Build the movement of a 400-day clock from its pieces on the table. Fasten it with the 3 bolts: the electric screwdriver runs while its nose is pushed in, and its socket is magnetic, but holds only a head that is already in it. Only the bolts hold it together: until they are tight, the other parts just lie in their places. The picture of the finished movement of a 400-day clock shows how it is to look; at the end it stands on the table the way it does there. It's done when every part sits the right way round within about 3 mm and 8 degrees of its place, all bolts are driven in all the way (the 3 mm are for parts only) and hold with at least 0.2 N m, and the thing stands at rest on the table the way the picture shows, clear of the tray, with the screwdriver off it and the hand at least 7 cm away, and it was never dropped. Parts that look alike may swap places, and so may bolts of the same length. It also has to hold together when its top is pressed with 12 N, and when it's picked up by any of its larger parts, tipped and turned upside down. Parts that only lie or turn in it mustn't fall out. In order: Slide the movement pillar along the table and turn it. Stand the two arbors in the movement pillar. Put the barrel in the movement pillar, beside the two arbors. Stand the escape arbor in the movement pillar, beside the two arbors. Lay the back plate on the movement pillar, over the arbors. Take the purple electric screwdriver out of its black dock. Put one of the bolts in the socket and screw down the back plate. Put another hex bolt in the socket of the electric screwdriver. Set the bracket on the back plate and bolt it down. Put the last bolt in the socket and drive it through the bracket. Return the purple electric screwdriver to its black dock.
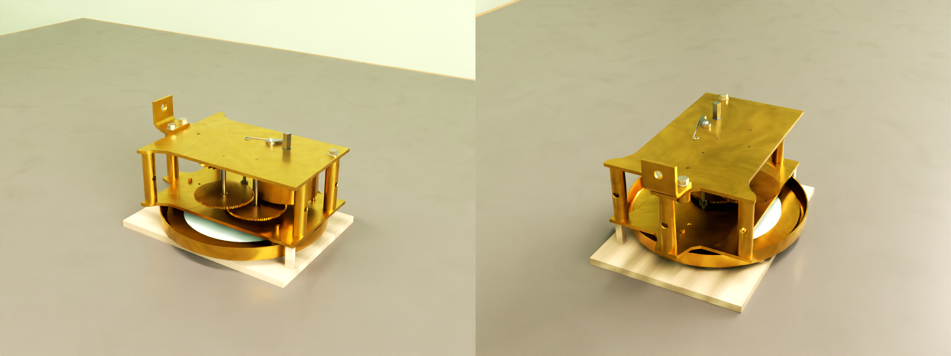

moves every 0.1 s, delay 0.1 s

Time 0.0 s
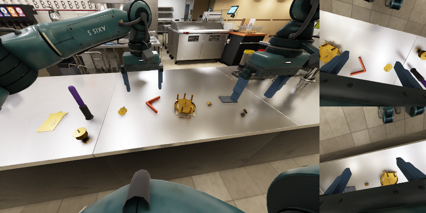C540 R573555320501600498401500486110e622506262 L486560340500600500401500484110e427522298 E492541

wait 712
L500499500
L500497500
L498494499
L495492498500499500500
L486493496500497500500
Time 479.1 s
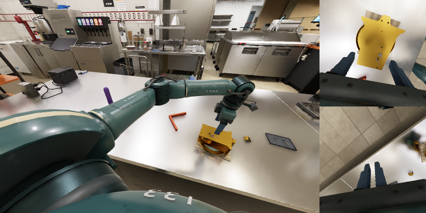C538 R632573259499600498421500562011e626534185 L571603339495600502461500408084e498553336 E538538

L465484530500490499494
L465484530500490500500
L466485530500490500493
L466485530500491499500
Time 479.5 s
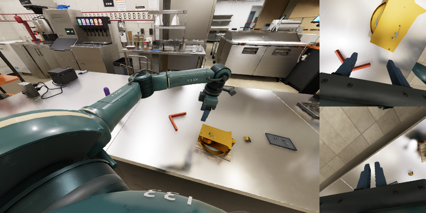C538 R632573259499600498421500562011e626534185 L556596353497600502475501403072e483550343 E538538

L465485530500490499494
L465485530500490500500
L464485531500490500494
L464485530500490499500
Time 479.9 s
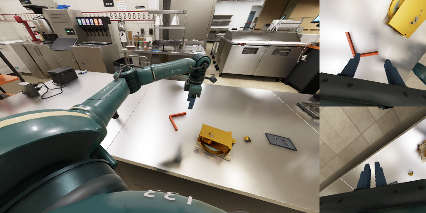C538 R632573259499600498421500562011e626534185 L541590366498600501490501401059e470547346 E538538

L465485529500490499500
L465484530500490500500
L465484531500490500497
L465484531500490500507
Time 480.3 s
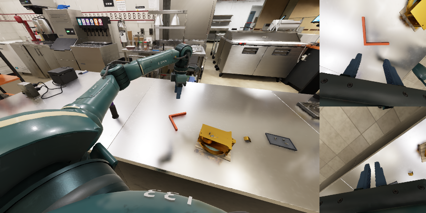C538 R632573259499600498421500562011e626534185 L526583380499600501505501400053e460544346 E538538

L465483531500490499500
L466483531500491499500
L465483531500491500500
L468486528500491500500
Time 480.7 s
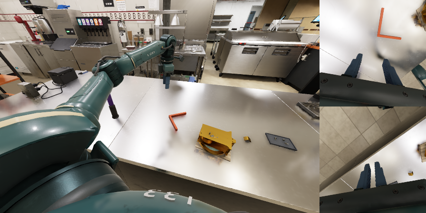C538 R632573259499600498421500562011e626534185 L510575394500600500520500402050e454541346 E538538

L473489524501492500500
L481492517501495500500
L489495509500497500500
L496498504
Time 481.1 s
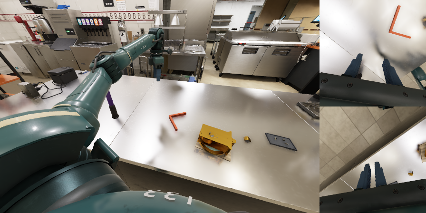C538 R632573259499600498421500562011e626534185 L498570404500600500531500405050e455537346 E538538

hold
L500500500
hold
hold
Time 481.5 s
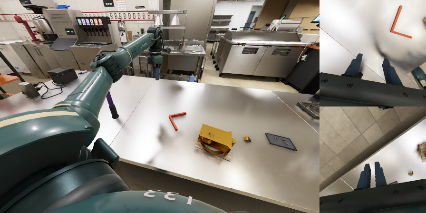C538 R632573259499600498421500562011e626534185 L497570405500600500532500405050e455536346 E538538

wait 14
B500500501
B500500509
B500500523
B501500539
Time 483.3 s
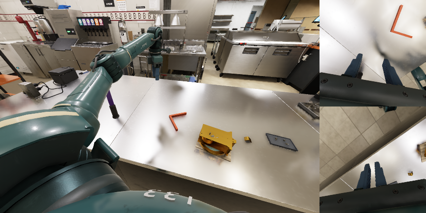C538 R632574259499600498421500562011e626534185 L497570405500600500532500405050e455536346 E538538

B501500552
B501500562
B501501568
B501501569
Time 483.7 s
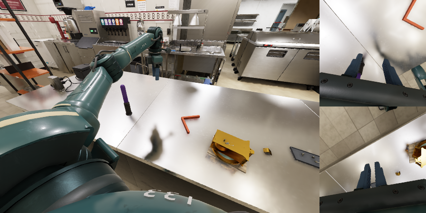C538 R632574259499600498421500562011e626534185 L497570405500600500532500405050e455536346 E538538

B500500564
B500500556
B501500545
B501500530
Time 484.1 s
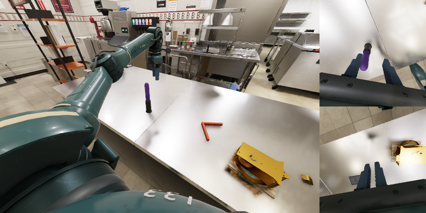C538 R632573259499600498421500562011e626534185 L497570405500600500532500405050e455536346 E538538

B500500514
hold
hold
hold
